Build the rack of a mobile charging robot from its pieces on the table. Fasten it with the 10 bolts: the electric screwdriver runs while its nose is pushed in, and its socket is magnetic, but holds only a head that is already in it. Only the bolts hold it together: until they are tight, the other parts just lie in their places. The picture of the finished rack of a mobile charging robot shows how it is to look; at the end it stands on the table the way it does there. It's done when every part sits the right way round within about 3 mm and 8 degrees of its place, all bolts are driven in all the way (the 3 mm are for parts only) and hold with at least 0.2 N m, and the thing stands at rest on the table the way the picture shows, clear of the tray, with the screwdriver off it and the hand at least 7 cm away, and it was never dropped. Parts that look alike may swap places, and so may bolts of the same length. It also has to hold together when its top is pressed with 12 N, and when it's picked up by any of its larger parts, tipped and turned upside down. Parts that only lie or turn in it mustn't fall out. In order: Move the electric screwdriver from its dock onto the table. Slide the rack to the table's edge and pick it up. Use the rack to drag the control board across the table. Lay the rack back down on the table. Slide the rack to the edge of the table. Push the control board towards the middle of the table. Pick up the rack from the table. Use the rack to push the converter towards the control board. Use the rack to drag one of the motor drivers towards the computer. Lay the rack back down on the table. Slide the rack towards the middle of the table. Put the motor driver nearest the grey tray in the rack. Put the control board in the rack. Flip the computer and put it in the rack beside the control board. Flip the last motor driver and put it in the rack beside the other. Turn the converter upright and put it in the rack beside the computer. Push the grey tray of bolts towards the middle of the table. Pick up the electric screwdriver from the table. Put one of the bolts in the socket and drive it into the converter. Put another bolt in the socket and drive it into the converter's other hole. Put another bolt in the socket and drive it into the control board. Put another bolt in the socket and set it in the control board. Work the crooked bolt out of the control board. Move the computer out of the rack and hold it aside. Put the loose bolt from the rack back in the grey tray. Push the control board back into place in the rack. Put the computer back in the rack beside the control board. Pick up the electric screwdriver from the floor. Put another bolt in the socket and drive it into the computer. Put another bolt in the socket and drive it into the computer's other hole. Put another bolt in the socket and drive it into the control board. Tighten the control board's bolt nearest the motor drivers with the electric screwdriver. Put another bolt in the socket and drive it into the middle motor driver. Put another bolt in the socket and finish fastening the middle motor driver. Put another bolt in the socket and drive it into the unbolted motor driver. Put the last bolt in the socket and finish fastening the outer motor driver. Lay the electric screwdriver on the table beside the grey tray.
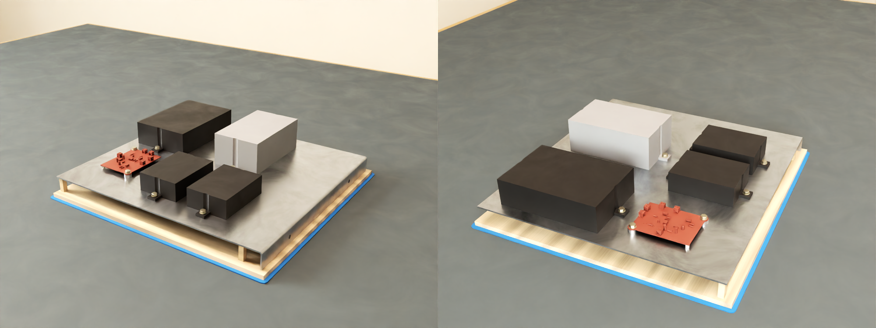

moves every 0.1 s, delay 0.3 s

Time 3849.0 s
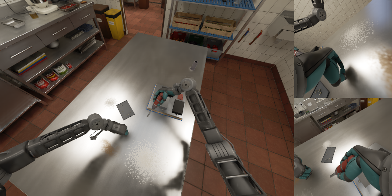C558 R514642329448563443452534581027t514524624i523566625m506566625r490543555e584626256 L459674289505599511403502523000t518461606i519448608m507456569r490458561e370596238 E500558

R459522475489497513500e494506493 L501500488500519500500
R464525477491498510500e498503496 L501501489501519500500
R472527480494499506500t504530490 L501503491501516500500
R478525483497500503500 L500505494500511500500
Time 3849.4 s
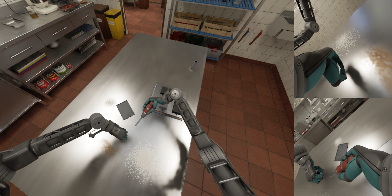C558 R497651318441540430441537572027t514524624i523565625m506567625r490543555e576632252 L459674284509599511413502549000t518461606i519448608m507456569r490458561e371597239 E500558

R483521485 L500507495500506500500
R487515487 L499509497
R492509490 L500508499
R496504495
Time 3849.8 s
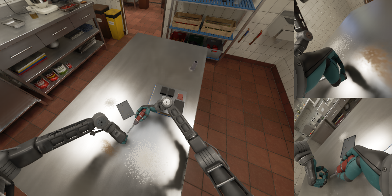C558 R485661309439530427436537568027t514524624i523565625m506566625r490543555e573635249 L459675280511599510424502565000t518461606i519448608m507456569r490458561e373599241 E500558

hold
hold
hold
hold
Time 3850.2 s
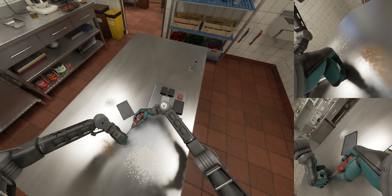C558 R482665306439530427437537568027t514524624i523565625m506566625r490543555e572637246 L459678279511599510425502566000t518461606i519448608m507456569r490458561e373600242 E500558

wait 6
Rt505530490
Lt500499500
hold
hold
hold
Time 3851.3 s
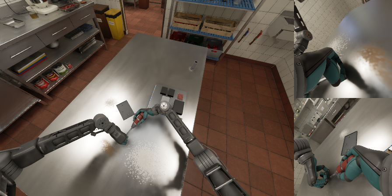C558 R482665306439530427437537568027t514524624i523565625m506566625r490543555e572637246 L459678279511599510425502566000t518461606i519448608m507456569r490458561e373600241 E500558

hold
hold
Rt504530490
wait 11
Rt503530490
hold
hold
hold
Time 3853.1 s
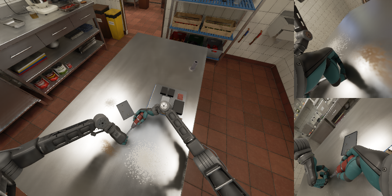C558 R482665306439530427437537568027t515524624i523566625m506566625r490543555e572637246 L459678279511599510425502566000t518461606i519448608m507456569r490458561e373600241 E500558

Lt500498499
hold
Rt504530490
hold
hold
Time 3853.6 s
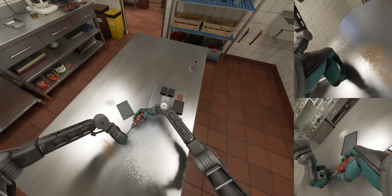C558 R482665306439530427437537568027t514524624i523565625m506566625r490543555e572637246 L459678279511599510425502566000t518461606i519448608m507456569r490458561e373600241 E500558

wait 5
R498500499
R496501497
R494501495
R494501494
hold
hold
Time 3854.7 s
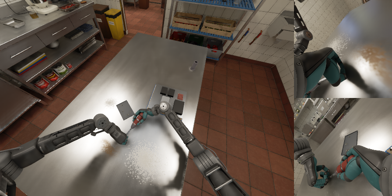C558 R481665305439530427437537568027t514524624i523565625m506566625r490543555e571637246 L459678279511599510425502566000t518461606i519448608m507456569r490458561e373600241 E500558

hold
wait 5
Lt500497499i501503498
Lt500494497i501506496m500500498r500500499
Lm500500497r500500497
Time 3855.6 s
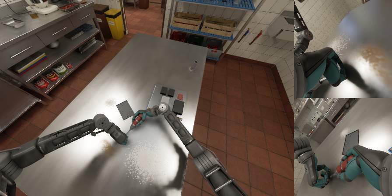C558 R480665304439530427437537568027t514524624i523565625m506566625r490543555e571638245 L459678279511599510425502566000t518461606i519448608m507456569r490458561e373600241 E500558

L500500501
Ri499485495 Lm500500497r500499497
Lt501494497m500500497
hold
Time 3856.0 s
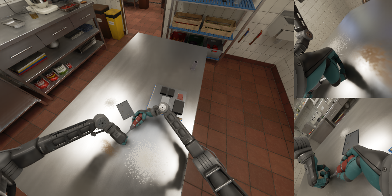C558 R480665304439530427437537568027t514524624i523565625m506566625r490543555e571638245 L459678279511599510425502566000t517460606i519448608m507456567r490458559e373600241 E500558

Lm499499498r499499499
Rt505530490 L500499500
hold
R499500500 L500501500
R498500498
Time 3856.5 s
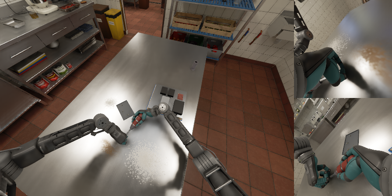C558 R480665304439530427437537568027t514524624i524565625m506566625r490543555e571638245 L459678280511599510425502566000t517460606i519448608m507456563r490457556e373600242 E500558

R497500497 L500500500
R497499497
R497499498 L500499501501500499500
R497499498 L500499501503500497500
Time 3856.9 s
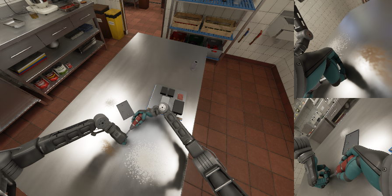C558 R480666304439530427437537568027t515524624i524565625m506566625r490543555e571638245 L460678280511599510425502566000t517460606i519448608m506455563r489457556e373600242 E500558

R497500497 L500499500506500495500t500494497
R496500495 L500499500508500493500
R495500494 L500499501509500492500
R495500494 L500499501508500493500
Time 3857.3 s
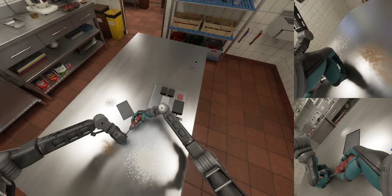C558 R479665303439530427437537568027t515524624i524565625m506566625r490543555e571638244 L459678279513599511425502566000t518460606i519448608m506455563r489457556e373600241 E500558

R495500494 L501499502507500495500i501506497
R495500494 L502499503504500497500t498494497
R495500495
L502498504i501505497
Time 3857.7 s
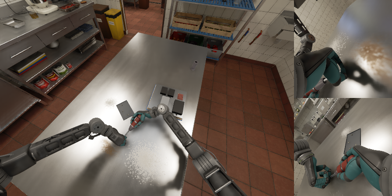C558 R478665302439531427437537568027t514524624i524565625m506566625r490543555e571639243 L459678279522595522425502566000t519460606i519448607m506455563r489457556e369598235 E500558

R496501496499499501500 Lt498495497i501503499
Rt506530490 L502500503t499495497m500500502r500501501
Lm500501503r501501502
Rt507530490 Li500503499
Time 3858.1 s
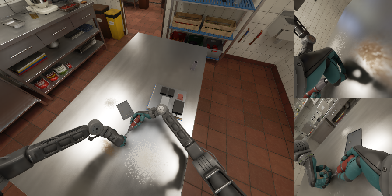C558 R477665301439531427437537569027t514524624i524565625m506567625r490543555e571639243 L459678279524594524425502567000t519461607i520450606m506455562r489457556e369598234 E500558

Lt499494497m500500501
Lt499493496i500504498m500500499r500500499
R498500496i497485495 Lm500499498
R499500498
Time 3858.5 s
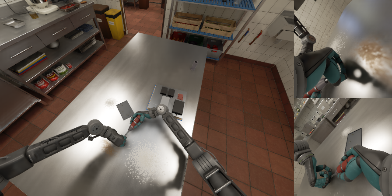C558 R477665301439531427437536568027t514524624i524565625m506567625r490543555e571639243 L459678279524594524425502566000t519461607i520450606m506456565r490458558e369598234 E500558

R500500500m500485494
R501500501 Lt499498499i500499500m500501503r500501503
R501500500 Lt499504500i499493501m500501504r500501505
L502500502t499507501i499490501m500501506r500500507
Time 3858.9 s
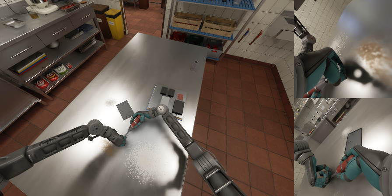C558 R477665301439531427437536568027t514524624i523565625m506566625r490543555e571639243 L459678279524594525425502567000t519460606i520450606m506455564r490458557e369598234 E500558

R499500499 Li499489502r500501506
Lt499506501i499492502r500501504
Rt504531489 Lt499502500i499497501m500500502r500501502
Li500501500m500500505
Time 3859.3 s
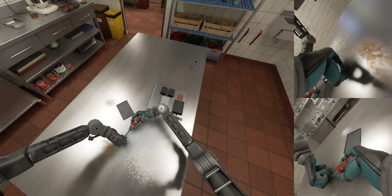C558 R478665302439530427436537568027t515524624i523565625m506566625r490543555e571638244 L460678279524594525425502566000t518463606i519445606m506456568r490459562e369598234 E500558

Lt500499500m500500502
Lm500500502
Rt503531489 Lm500500501
hold
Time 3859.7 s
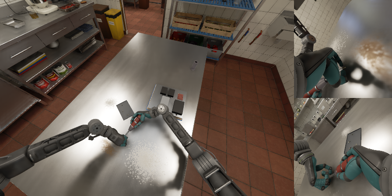C558 R478666301439530427436537568027t516524624i523565625m506566625r490543555e571639244 L460678280524594525425502566005t517467606i518438608m506456572r490460566e369598234 E500558

hold
hold
hold
hold
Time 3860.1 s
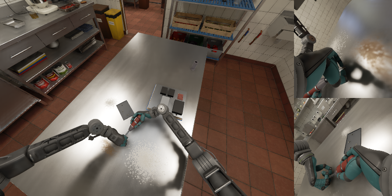C558 R478666301439530427436537568027t516524624i523565625m506566625r490543555e571639244 L460678280524594525425502566004t517467606i518439608m506457574r490460566e369598234 E500558

hold
hold
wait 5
Rt503531489
hold
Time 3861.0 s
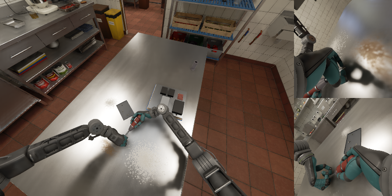C558 R478666302439530427436537568027t516524624i523565625m506566625r490543555e571639244 L460678280524594525425502566004t517467606i518439608m506457574r490460566e369598234 E500558

hold
hold
hold
hold
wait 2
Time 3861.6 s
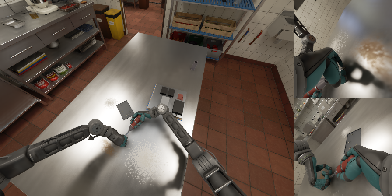C558 R478666302439530427436537568027t515524624i523565625m506566625r490543555e571639244 L460678280524594525425502566004t517467606i518439608m506457574r490460566e369598234 E500558

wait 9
Ri499485495
hold
hold
hold
hold
hold
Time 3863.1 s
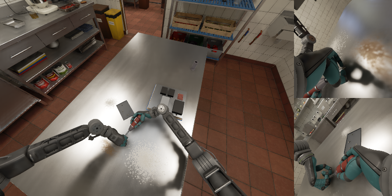C558 R478666302439530427436537568027t515524624i524565625m507566625r490543555e571639244 L460678280524594525425502566004t517467606i518439608m506457574r490460566e369598234 E500558

hold
Ri497485495
hold
hold
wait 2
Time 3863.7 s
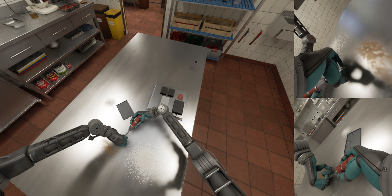C558 R478666302439530427436537568027t515524624i524565625m507566625r490543555e571639244 L460678280524594525425502566004t517467606i518439608m506457574r490460566e369598234 E500558

hold
hold
hold
hold
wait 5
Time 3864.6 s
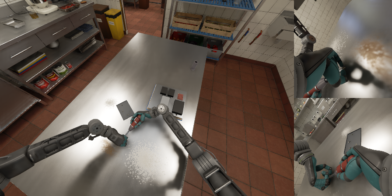C558 R478666302439530427436537568027t515524624i524565625m507566625r490543555e571639244 L460678280524594525425502566004t517467606i518439608m506457574r490460566e369598234 E500558

hold
hold
hold
hold
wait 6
